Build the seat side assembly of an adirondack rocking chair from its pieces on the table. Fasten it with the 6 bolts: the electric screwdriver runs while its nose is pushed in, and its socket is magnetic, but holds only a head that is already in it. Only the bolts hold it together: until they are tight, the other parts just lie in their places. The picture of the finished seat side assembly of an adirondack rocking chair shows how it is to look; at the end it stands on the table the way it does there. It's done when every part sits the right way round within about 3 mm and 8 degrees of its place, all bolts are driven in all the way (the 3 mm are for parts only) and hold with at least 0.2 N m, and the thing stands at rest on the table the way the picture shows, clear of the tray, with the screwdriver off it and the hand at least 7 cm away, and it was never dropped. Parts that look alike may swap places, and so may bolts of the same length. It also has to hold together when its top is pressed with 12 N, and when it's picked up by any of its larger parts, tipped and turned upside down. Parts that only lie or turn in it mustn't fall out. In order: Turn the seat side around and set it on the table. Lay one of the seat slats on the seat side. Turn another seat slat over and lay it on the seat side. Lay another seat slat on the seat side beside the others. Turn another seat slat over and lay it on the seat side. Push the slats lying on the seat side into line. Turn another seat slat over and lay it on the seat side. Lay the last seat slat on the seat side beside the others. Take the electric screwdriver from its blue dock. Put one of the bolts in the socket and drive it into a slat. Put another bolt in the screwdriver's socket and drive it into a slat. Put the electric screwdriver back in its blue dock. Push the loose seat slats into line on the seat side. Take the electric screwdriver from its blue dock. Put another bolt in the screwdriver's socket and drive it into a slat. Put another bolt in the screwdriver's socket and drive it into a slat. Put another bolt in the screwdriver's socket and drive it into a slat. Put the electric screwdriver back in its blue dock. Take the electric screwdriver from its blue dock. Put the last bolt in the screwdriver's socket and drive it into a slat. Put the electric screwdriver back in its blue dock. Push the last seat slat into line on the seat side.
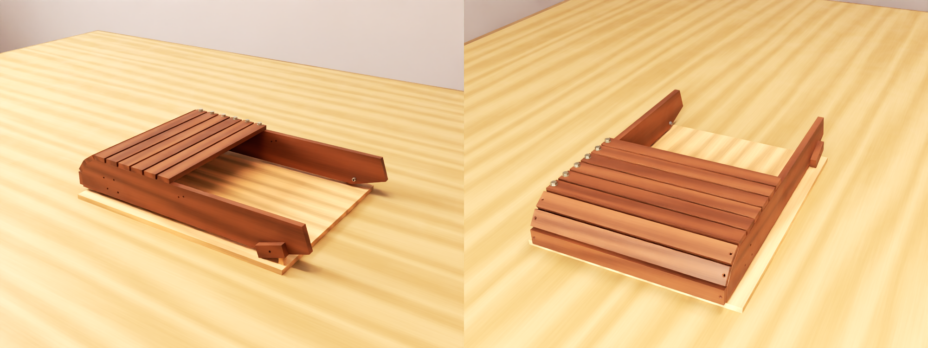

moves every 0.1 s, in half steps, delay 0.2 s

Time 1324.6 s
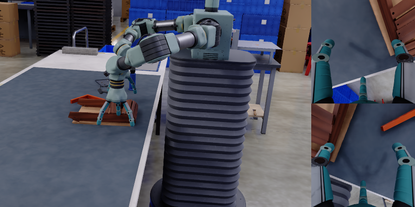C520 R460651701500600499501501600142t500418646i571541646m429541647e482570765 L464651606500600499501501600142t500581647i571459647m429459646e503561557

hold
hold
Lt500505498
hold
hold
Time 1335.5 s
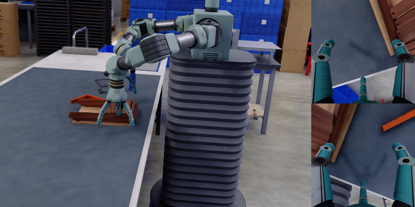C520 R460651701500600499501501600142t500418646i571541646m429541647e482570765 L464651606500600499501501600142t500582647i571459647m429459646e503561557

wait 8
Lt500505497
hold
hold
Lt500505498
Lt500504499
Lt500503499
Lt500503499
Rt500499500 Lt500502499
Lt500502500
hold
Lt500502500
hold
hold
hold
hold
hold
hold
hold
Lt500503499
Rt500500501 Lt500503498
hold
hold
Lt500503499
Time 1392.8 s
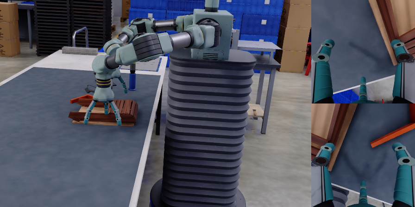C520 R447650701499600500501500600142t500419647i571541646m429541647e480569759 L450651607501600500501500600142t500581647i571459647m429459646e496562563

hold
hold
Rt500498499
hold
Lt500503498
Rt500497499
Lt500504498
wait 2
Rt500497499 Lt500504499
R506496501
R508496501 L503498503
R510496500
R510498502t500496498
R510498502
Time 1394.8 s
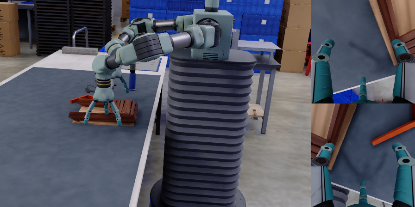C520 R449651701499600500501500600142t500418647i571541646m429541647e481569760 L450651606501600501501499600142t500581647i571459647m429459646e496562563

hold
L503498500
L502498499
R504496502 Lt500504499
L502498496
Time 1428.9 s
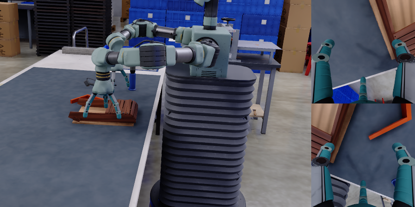C520 R450642703499600500501500600142t500418647i571541646m429541647e482571766 L450642604501600500501500600142t500582646i571459647m429459646e501568559

R508410507 L505416506
R509380508 L506388511
R510364510 L507368515
R508358517 L508358519
R511364527500502500500t500505500i495497500m505497500 L510360528500498500500t500495500i496502500m505503500
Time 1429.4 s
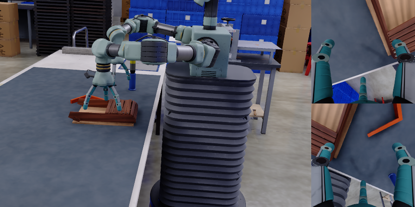C520 R451627704499600500501500600142t500418647i571541646m429541647e484560767 L450629605501600501501499600142t500582646i571459647m429459646e503561559

R518382542499506498500 L510374544500494500500
R531406557499510498500t500509500i492495500m508495500 L512396562500488500500t500491500i492504500m508505500
R544438580499516498500t500506501i495497501m504498501 L516424587499482498500t500494501i496502501m504502501
R557462598502520499500t500512503i483491504m516491504 L520450607499476498500t500488503i484509504m516509504
R569480614502526499500t500522503i469482503m530482503 L524468625499470498500t500477503i470518503m531517503
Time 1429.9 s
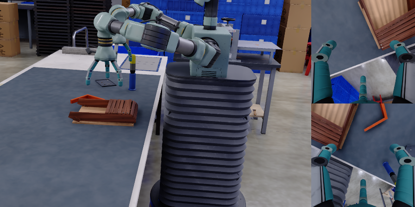C520 R454604711499600500504500600133t500425647i564537647m436537647e491546774 L451604612500600501497499600133t500575647i565462647m436463647e501549564

R579486624502528499500t500523502i468482501m532481501 L527478635500468500500t500477502i468519501m532518501
R583490631500528500500t500526498i467481494m534480494 L528484639500466500500t500474498i466520495m534520494
R581490635500528500500t500524494i471483487m529483487 L531488640500468500500t500477494i471517487m530518486
R578492635500528500500t500525491i477487487m523487487 L531492643500466500500t500478492i482510489m517510490
R573494634500528500500t500518493i488493492m512493492 L529494644500466500500t500521499i515491501m484491502
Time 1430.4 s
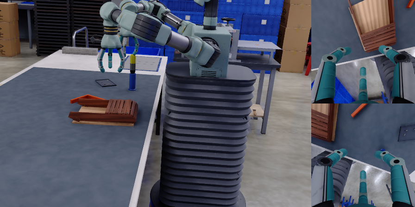C520 R468600734499600500521500598054t500456649i526515647m473515648e507546796 L455599637501600500477500597055t500544649i527484648m474485647e490545579

R569494630500528497500t500495499i512507496m488507496 L529494647500466500500t500520502i522487506
R565496625500528497500t500495495i515508495m486508495 L527492648501466502500t500504502i516491506m484491506
R562494615500526497500t500491495i520511501m481511501 L529490647501466502500
R559494601502522499500t500494497i494497497m506497497 L529490647501466502500
R549494579500518500500t500500496i493496498m507496498 L532488647501468502500
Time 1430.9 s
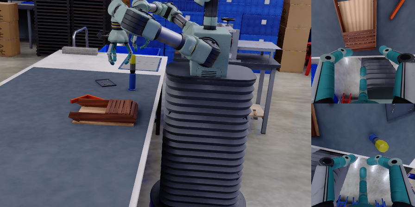C520 R481599760500600499539501592038t500468640i522512634m479512635e529551814 L460598666501600499456501590067t500546647i534480647m466481647e480543602

R537496555t500509495i494497497m505497496 L533488646500468500500
R521498529500508500500t500512495i495497498m505497498 L530486645502468499500
R510498512t500510497i496497499m504498499 L527488645502466499500
Rt500506499 L529490644503466500500
Rt500505500i497498500m503498500 L531492643501466502500
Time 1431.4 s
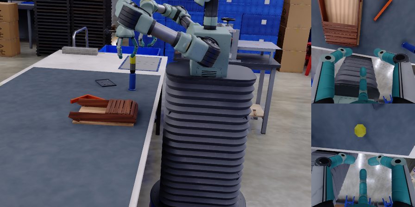C520 R489599774499600499549501587028t500475633i517510633m483510633e540554820 L465595695501600499437501577060t500538646i533481647m467481647e476541629

Rt500504500 L531492640501466502500
Rt500504500 L527490635501468502500
Rt500500499 L525490626501470502500
Rt500502498i496498497m504498497 L521490612501474502500
Rt500505497i493496495m507496495 L519490587501480502500
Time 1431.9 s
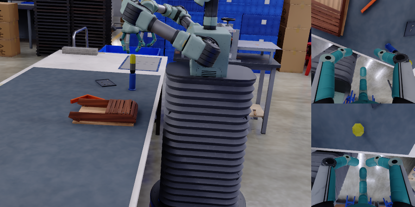C520 R489599774500600499549501587017t500482633i514507633m487508633e540554820 L470594723501600499421501561060t500538646i533481647m467481647e481541657

Rt500507497i491495494m509495494 L516490561501486502500
Rt500505498i494497497m506497497 L512494534501492502500
Rt500499503i505503504m494503504 L507496515
Rt500497503
hold
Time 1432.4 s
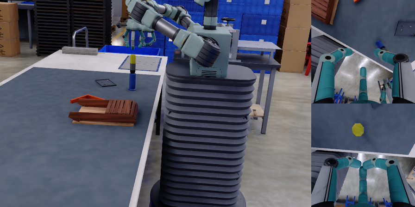C520 R489599774500600499549501587002t500488629i507503628m493504628e540554820 L473593739501600499414501551060t500538646i533481647m467481647e487541670

hold
hold
hold
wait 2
B500499500
B501491500
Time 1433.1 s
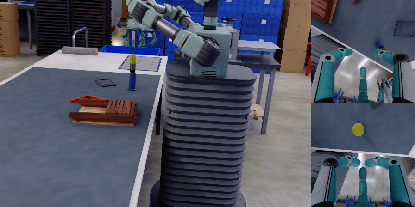C520 R489599774500600499549501587014t500484632i513507632m486507633e540554820 L473593739500600499414501551060t500538646i533481647m467481647e487541671

B504479500
B506465500
R500502510500500500500 B508454500
B508448500
B508449499
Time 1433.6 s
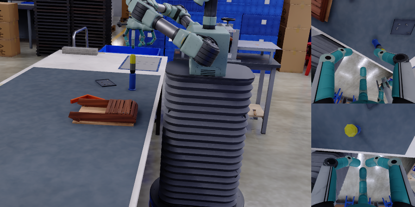C520 R487599786500600500549500587014t500484632i513507632m486507633e539554832 L472593750500600500414500551060t500538646i533481647m467481647e487542683

B507456499
B505468500
R503492485 B503482501
hold
hold
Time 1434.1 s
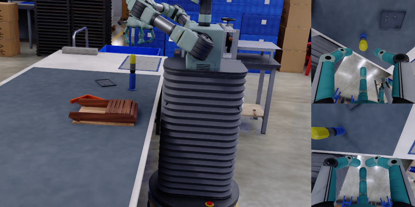C520 R486599807500600499549501587014t500484632i513507632m486507633e537554851 L470593772500600499414501551060t500538646i533481647m467481647e484541701

hold
hold
hold
hold
hold
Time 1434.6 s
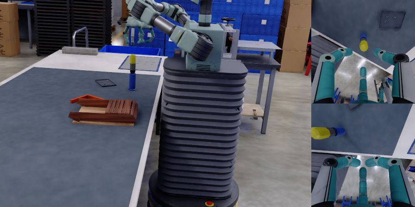C520 R486599806500600500549500587014t500484632i513507632m486507633e537554852 L470593771500600499414501551060t500538646i533481647m467481647e485541702

hold
hold
hold
hold
hold
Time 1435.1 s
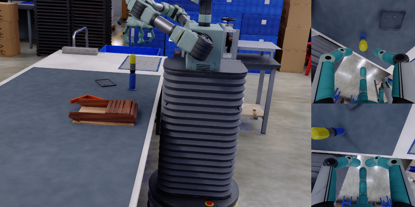C520 R486599806500600500549500587014t500484632i513507632m486507633e537554852 L470593771500600500414501551060t500538646i533481647m467481647e485541702

hold
hold
hold
hold
hold
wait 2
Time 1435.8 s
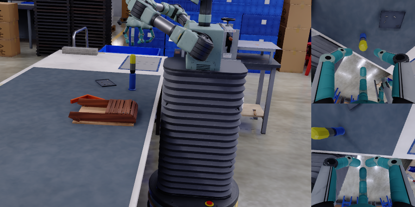C520 R486599806500600500549500587014t500484632i513507632m486507633e537554852 L470593771500600499414501551060t500538646i533481647m467481647e485541702

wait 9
L503506497
L503516497
L504538499
L503558500
L503576500
L502584499
L502590499
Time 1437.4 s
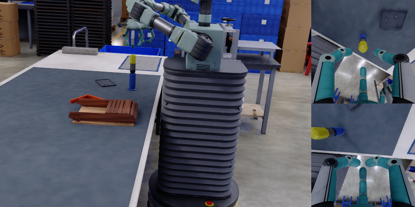C520 R486599806500600500549500587014t500484632i513507632m486507633e537554852 L471599771500600499414501551060t500538646i533481647m467481647e482546702

L502592499
L503592497
L506588498
L505578496
L503568495
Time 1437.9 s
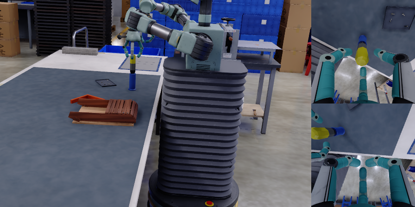C520 R486599806500600500549500587014t500484632i513507632m486507633e537554852 L470617771501600499414501551060t500538646i533481647m467481647e478557702

L503558495
L502550496
L503540497
L504528499
L504518499
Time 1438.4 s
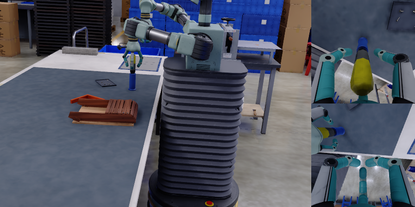C520 R486599806500600500549500587014t500484632i513507632m486507633e537554852 L471631771500600499414501551060t500538646i533481647m467481647e477565701

hold
hold
Lt500499500i498501500m502501500
Lt500490500i491505500m509505500
Lt500488500i489506500m511506500
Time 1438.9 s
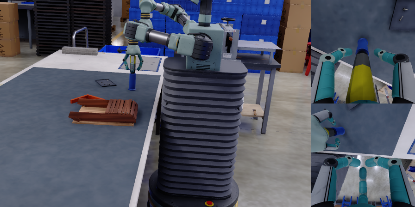C520 R486599806500600500549500587014t500484632i513507632m486507633e537554852 L471634771500600499414501551060t500538646i533481647m467481647e476567702

Lt500488500i489506500m511506500
Lt500497500i497502499m502501499
Lt500490497i487508495m513507495
Lt500481491i475515485m524514486
Lt500472485i464521475m534519476
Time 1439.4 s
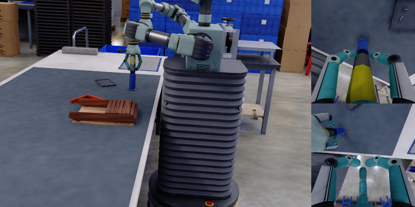C520 R486599806500600500549500587014t500484632i513507632m486507633e537554852 L471634771500600499414501551034t500525646i523487646m479488646e476567702

Li465520474m532518477
Lt500477487i466519475m531517478
Lt500478488i466519476m530516479
hold
Lt500479488i467519476
Lm530515479
hold
hold
hold
Li466519476
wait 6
Lm531514479
hold
hold
L500494497
L500490497t500479489
L500482497
L502466496
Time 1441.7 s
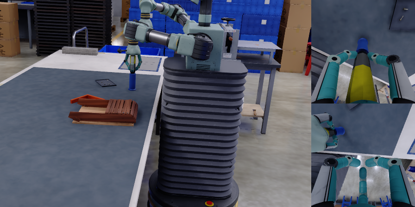C520 R486599806500600500549500587014t500484632i513507632m486507633e537554852 L471634771501600499414501551027t500520644i521488646m482490644e476567702

L502446496
L503422497i466518476
L504406499
L504394499t500480489
L506390498m530514479e519440505
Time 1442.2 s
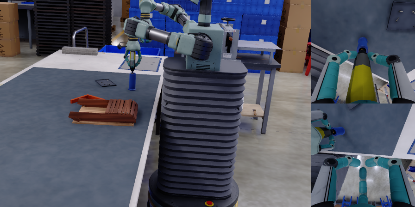C520 R486599806500600500549500587014t500484632i513507632m486507633e537554852 L470624771500600500414500551027t500520644i521488646m482490644e477560701

L506386495
L505388493
L505398493m531514479
L505414493
L503432495
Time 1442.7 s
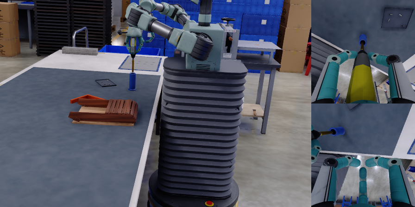C520 R486599806500600500549500587014t500484632i513507632m486507633e537554852 L471603771500600500414501551027t500520644i521488646m482490644e481547701

L503452495m531513479
L502470496
hold
hold
hold
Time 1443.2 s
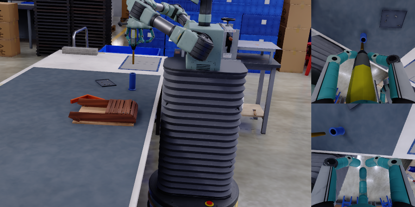C520 R486599806500600500549500587014t500484632i513507632m486507633e537554852 L471594770500600499414501551027t500520644i521488646m482490644e484542701

hold
hold
hold
hold
Li465517475
hold
hold
hold
hold
Li465518475
hold
hold
hold
Lt500480490
hold
hold
Lm531513479
Lt500481490
hold
Li466517476m530512480
hold
hold
Lt500482491
hold
hold
Li465517475
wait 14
Lt501483491
hold
Li465518474
Lm531512480
Lt501482491
Lt501482491i464518474
Lt501482491i465518474
Lt501483491i465517475
Lt501483491
hold
Li464518474
hold
hold
Lt501483492
Lt501483492
Lt501483492i465517475m531511480
Lt501483492
hold
Lt501483492i466517476
Lt501484492m530511481
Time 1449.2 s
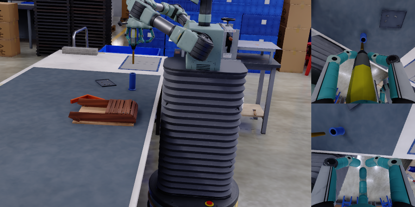C520 R486599806500600500549500587014t500484632i513507632m486507633e537554852 L471594770500600499414501551027t500520645i521488646m482489645e484542702

Lt501484492i466516477
Lt501484492
Lt501484492i466516476
Lt501484492
Lt501484492
Lt501484492
Lt501484492
Lt501484492
Lt501484492
Lt501484492
Lt501484492
Lt501484492
Lt501485492
Lt501485492
Lt501484492
Lt501484493i464517474
Lt501484492i464517473m530511480
Lt501484492i465517474
R497500497500496500500 L501494492503500500500t501484492i466516476
R486504496500488500500 L498490481506502501500m530511481
R468512495500474500500 L493484462512506498500t501484492i465516475
R444524491500458500500 L482476437520510496500t501484493i465517475
R422536489500440500500 L474466411530514496500t501484492
R399548489501424502500 L466454388540518496500t501484493i466516476
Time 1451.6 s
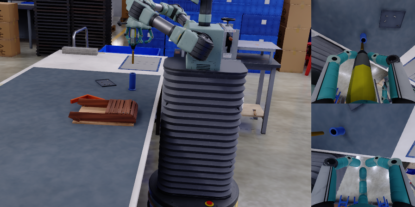C520 R482601806500600500539500592015t500484632i513507632m486507633e534554850 L470593767501600504415499553027t500520645i521488646m482489645e480542694

R383554489501412502500 L464446372546520496500t501485493i466516477
R374558491501406502500 L464442367549520497500t501485492i466516476
R370558489500404503500 L467446370547520498500t501485492i467515477
R366558490500404503500 L470454383543518499500t501485493m529510482
R365558489500404503500 L474462405534514501500t501485493i465516476e497552376
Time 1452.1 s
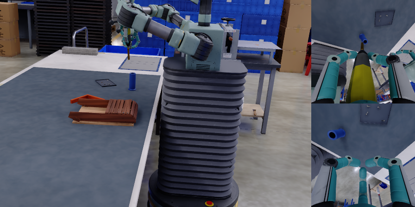C520 R459611804501600500484500599015t500484632i513507632m486507633e518554842 L463584744505594533422483561027t500520645i521488646m482489644e471547658

R365558489500404503500 L481472428527510501500t501485493i465517475m530511481
R370560489501406502500 L487480452517508502500t501485493
R380562492500412503500 Lt501485493i466516476
R395566495500422503500 Lt501485493i466516477
R418574497500438503500 Lt501485493
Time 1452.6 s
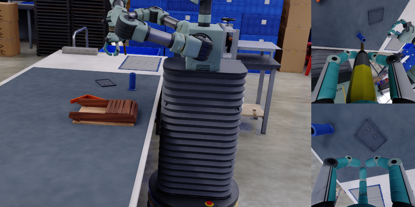C520 R433624802501600500428501569015t500484632i513507632m486507633e499558827 L458579731508587549427471562027t500520645i521488646m482489644e471555639

R442584498501458502500 Lt501485493i466516476m529511481
R468594498501476502500 Lt501485493
R484598500 Lt501485493
R496594501 Lt501485493
R498582501 Lt501485493
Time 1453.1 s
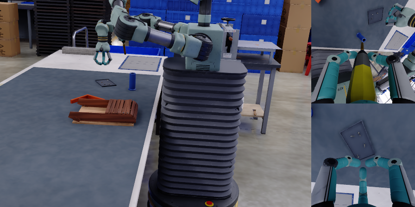C520 R421641801501600500411501545015t500484632i513507632m486507633e489569817 L458579730508587549427471562027t500520645i521488646m482489644e471555639

R500560500 Lt501485493
R502538499 Lt501485493
R503518497 Lt501485493
Lt501485493m529510482
Lt501485493
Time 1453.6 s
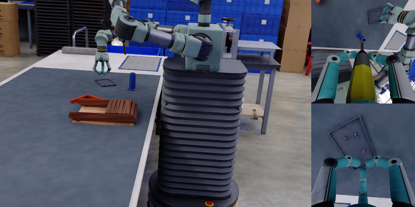C520 R420653802500600500411500545015t500484632i513507632m486507633e488577816 L458579731508587549427471562027t500520645i521488646m482489644e471555639

Lt501485493
Lt501485493
Lt501485493
Lt501486493
Lt501486493
Lt501485493
Lt501485493i465516475
Lt501485493
Lt501485493i466516476
Lt501485493
Lt501486493
Lt501486493
Lt501486493
Lt501485493i465516475
Lt501485493
Lt501485493
Lt501486493i466516476
Lt501486493
Lt501486494
Lt501486493i465516475
Lt501486493
Lt501486493i466516476
Lt501486494
Lt501486493i465516475
Lt501486493
Lt501486493i466516476
Lt501486494
Lt501486493i465516475
Lt501486493
Lt501486494i466516476
Lt501486494
Lt501486494
Lt501486493
Lt501486493i467515477
Lt501487494m528510483
Lt501487494
Lt501487494i466515477
Lt501487494
Lt501487494
Lt501487494m528509483
Lt501487494
Lt501487494i467515477
Lt501487494
Lt501487494
Lt501487494i466515477
Lt501487494
Lt501487494
Lt501487494i467515477
Lt501487494
Lt501487494
Lt501487494
Lt501487494
Lt501487494
Lt501487494
Lt501487494
Lt501487494
Lt501487494
Lt501487494
Lt501487494
Lt501487494
Lt501487494
R503500497 Lt501487494
R503506497 Lt501487494
R502518496 Lt501487494
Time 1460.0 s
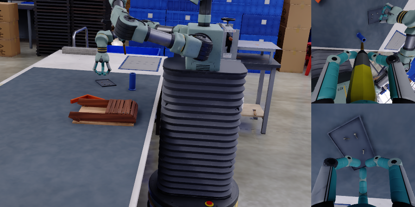C520 R420654802500600500411500545015t500484632i513507632m486507633e488577816 L458579731508587549427471562027t500520645i521488646m482489645e471555639

R502536493500502500500 Lt501487494
R502548493500504500500 Lt501487494
R503552495 Lt501487494
R503546497 Lt501487494
R503534497 Lt501487494
